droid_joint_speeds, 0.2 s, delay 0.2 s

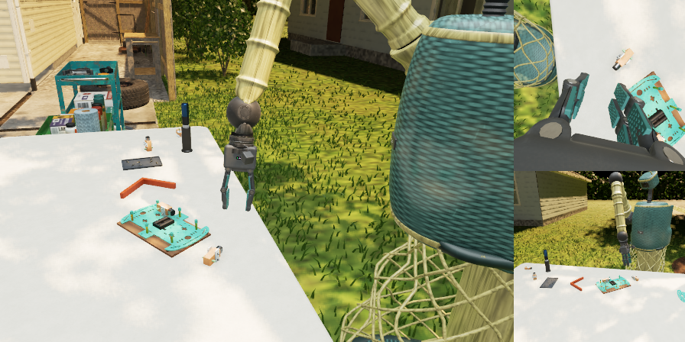R joints 138 -5 25 121 5 -12 97, 570 64 120, 0 26 -96, 98 17 4, 46. Torso joints 630. Base. Camera 350 937 599, 18 -90 -40, -98 -20 3

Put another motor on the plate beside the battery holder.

[-0.25, 0.14, 0.21, -0.08, 0.31, 0.34, 0.22, 0.59, 0.000, 0.000, 0.000, 0.00]
